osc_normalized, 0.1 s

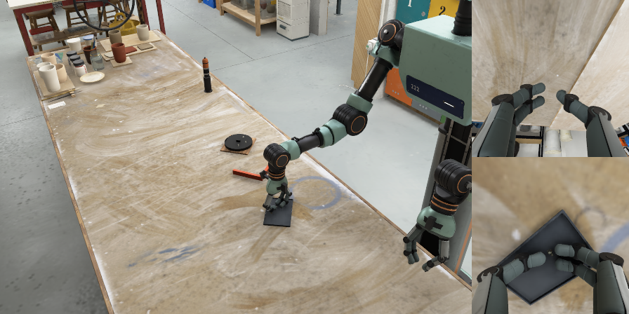R 573 -216 3, 0 0 -100, -96 -27 0, 12, tips 0 -15 129, 12 14 130, -12 14 131. L 500 360 226, 36 10 -93, -18 98 4, 17, tips 0 18 146, 12 -16 146, -12 -16 146. Base. Camera 1221 863 1108, -34 -75 -57, -89 45 -6

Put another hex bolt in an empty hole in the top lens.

[0.000, 0.000, 0.000, 0.000, 0.000, 0.000, 0.83, 0.000, 0.013, 0.000, 0.000, -0.010, 0.000, 0.000, -0.010, 0.000, 0.000, 0.000, 0.000, 0.000, 0.000, 0.000, 0.73, 0.000, 0.000, 0.000, 0.000, 0.000, 0.000, 0.000, 0.000, 0.000, 0.000, 0.000, 0.000]
